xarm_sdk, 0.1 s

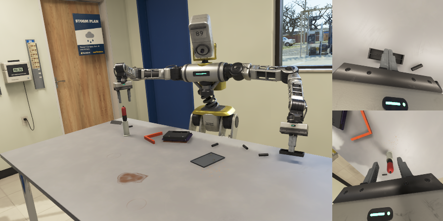R 422 -402 259, 0 0 -100, 86 -51 0, 52. L 439 578 65, 50 -3 -87, -6 -100 0, 0. Base. Camera 1635 713 549, -81 -54 -23, -53 84 -9
right.set_servo_cartesian([421.6, -402.2, 258.8, -179.8, 0.0, 59.0])
right.set_gripper_position(400)
left.set_servo_cartesian([439.5, 577.7, 65.4, -179.7, -29.9, -3.7])
left.set_gripper_position(0)
base.move(0.0, 0.0, 0.0)

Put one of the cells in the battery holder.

right.set_servo_cartesian([436.5, -454.1, 258.1, -180.0, 0.2, 58.4])
left.set_servo_cartesian([439.9, 531.1, 73.7, -179.7, -29.9, -2.4])
base.move(-0.2, 0.0, 0.0)
